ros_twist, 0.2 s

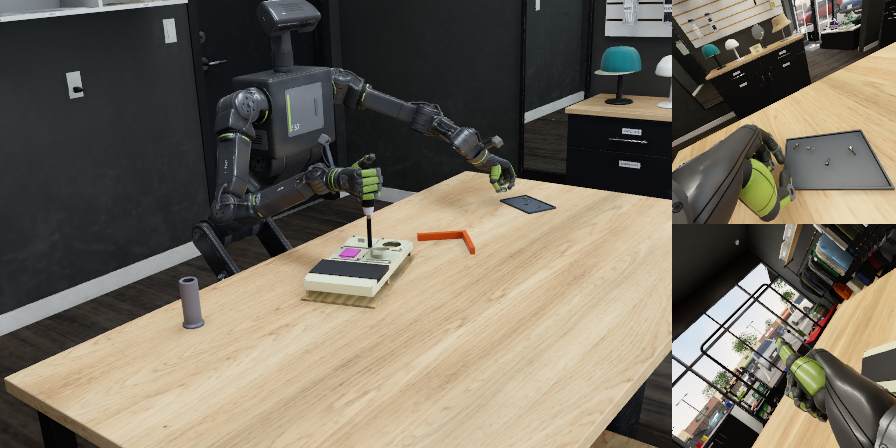R 626 -272 237, 84 54 8, 54 -84 9, 0, tips 64 95 80, 22 32 66, 5 28 63, -11 27 62, -28 39 71. L 618 318 31, 31 4 -95, -9 -99 -7, 2, tips 17 -34 106, 18 -59 108, 7 -43 74, -10 -40 66, -21 -39 60. Base. Camera 1712 -1724 731, -62 71 -32, 76 64 -6

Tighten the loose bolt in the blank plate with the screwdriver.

right_twist: {linear: {x: 0.001, y: -0.003, z: -0.005}, angular: {x: 0.00, y: 0.00, z: 0.00}}
right_gripper: {position: 0.000}
right_thumb: {thumb_x: 0.000, thumb_y: 0.000, thumb_z: 0.000}
right_index: {index_x: 0.000, index_y: 0.000, index_z: 0.000}
right_middle: {middle_x: 0.000, middle_y: 0.000, middle_z: 0.000}
right_ring: {ring_x: 0.000, ring_y: 0.000, ring_z: 0.000}
right_little: {little_x: 0.000, little_y: 0.000, little_z: 0.000}
left_twist: {linear: {x: 0.029, y: 0.154, z: -0.016}, angular: {x: 0.18, y: 0.15, z: 0.30}}
left_gripper: {position: 0.002}
left_thumb: {thumb_x: 0.000, thumb_y: 0.000, thumb_z: 0.000}
left_index: {index_x: 0.000, index_y: 0.000, index_z: 0.000}
left_middle: {middle_x: 0.000, middle_y: 0.000, middle_z: 0.000}
left_ring: {ring_x: 0.000, ring_y: 0.000, ring_z: 0.000}
left_little: {little_x: 0.000, little_y: 0.000, little_z: 0.000}
cmd_vel: {linear: {x: 0.000, y: 0.000}, angular: {z: 0.00}}
